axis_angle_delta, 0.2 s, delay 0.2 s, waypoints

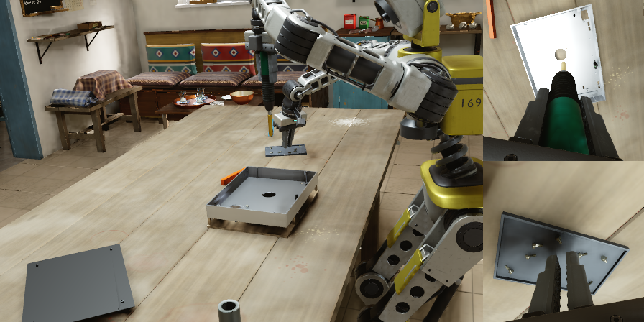R 419 -439 38, 17 -19 -97, 76 64 0, 8. L 420 -21 365, 0 0 -100, -76 65 0, 31. Base. Camera 238 1359 647, 18 -92 -34, -98 -16 -7

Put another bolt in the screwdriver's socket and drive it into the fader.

right position: -0.3 0.2 -1.2; rotation: -0.61 0.13 -0.78 0.2; gripper: 0.9
left position: 0.1 0.1 0.1; rotation: 0.84 0.53 -0.04 0.3; gripper: 0.0
base: 0.0 0.0 0.0
